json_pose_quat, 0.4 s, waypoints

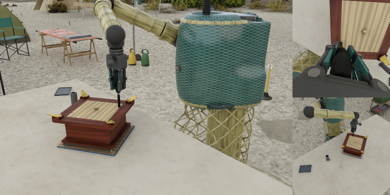R 568 155 249, 0 0 -100, 68 -73 0, 29. Base. Camera 788 1321 661, -27 -89 -37, -96 30 -1
{"arm": {"position": [0.568, 0.155, 0.249], "rotation": [0.001, -0.931, -0.365, -0.001], "gripper": 0.029}, "base": [0.000, 0.000, 0.000]}

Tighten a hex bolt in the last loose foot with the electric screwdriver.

{"arm": {"position": [0.567, 0.154, 0.272], "rotation": [0.003, -0.931, -0.365, -0.003], "gripper": 0.000}}
